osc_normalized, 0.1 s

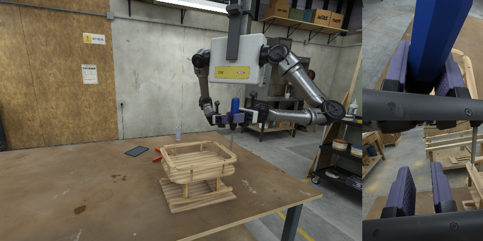R 239 60 289, 59 79 17, 80 -60 1, 22. L 447 130 356, 88 -47 -1, -47 -88 0, 32. Base. Camera 1154 319 519, -82 -51 -25, -54 84 3

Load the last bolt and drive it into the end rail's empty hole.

[0.000, 0.000, 0.000, 0.000, 0.000, 0.000, 0.52, -0.002, 0.000, -0.003, 0.000, 0.000, 0.000, 0.58, 0.000, 0.000, 0.000]
